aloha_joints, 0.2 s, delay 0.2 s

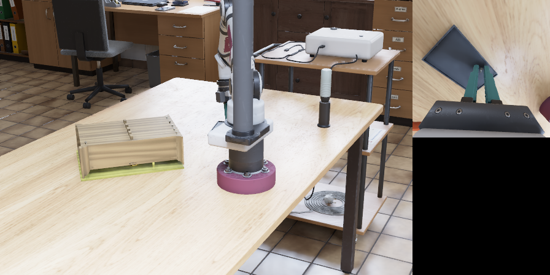R joints 55 50 91 -19 55 -124, 227 -343 779, -14 8 -99, -84 51 16, 12. Camera -715 1460 1517, 47 -81 -35, -87 -49 -2
[0.951, 0.877, 1.591, -0.334, 0.958, -2.164, 0.15]

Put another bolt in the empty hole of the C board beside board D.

[0.951, 0.883, 1.590, -0.333, 0.951, -2.161, 0.09]
